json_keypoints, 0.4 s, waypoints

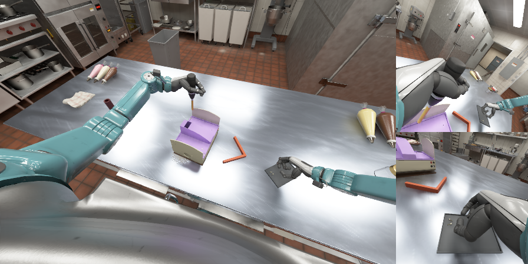R 447 -284 34, -17 46 -87, 93 36 1, 2, tips 18 34 106, 18 60 108, 7 43 74. L 558 146 312, -30 -93 -23, -94 32 -6, 0, tips 15 -44 122, 21 -47 125, 5 -40 121. Base. Head 18 54. Camera 115 22 665, 55 18 -81, 31 -95 0
{"right": {"points": [468.0, -339.7, 137.8, 436.7, -288.0, 33.6, 457.4, -279.9, 33.7], "thumb": [17.7, 34.3, 106.5], "index": [18.1, 59.9, 107.7], "middle": [6.6, 43.2, 73.5]}, "left": {"points": [594.7, 256.7, 339.7, 548.9, 148.8, 311.8, 567.8, 142.3, 313.1], "thumb": [14.9, -43.8, 122.0], "index": [21.2, -47.5, 124.6], "middle": [4.8, -39.8, 121.4]}, "base": [0.0, 0.0, 0.000], "head": [0.311, 0.949]}

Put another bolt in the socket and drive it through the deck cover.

{"right": {"points": [467.9, -339.7, 137.8, 436.8, -287.9, 33.5, 457.1, -280.1, 33.6], "thumb": [18.0, 34.1, 105.8], "index": [18.0, 59.7, 107.6], "middle": [6.6, 43.3, 73.3]}, "left": {"points": [594.7, 255.9, 350.0, 549.0, 148.2, 321.9, 567.9, 141.7, 323.2], "thumb": [27.8, -74.6, 104.1], "index": [17.3, -13.7, 100.7], "middle": [5.2, -33.4, 117.1]}, "base": [-0.2, 0.0, 0.000]}
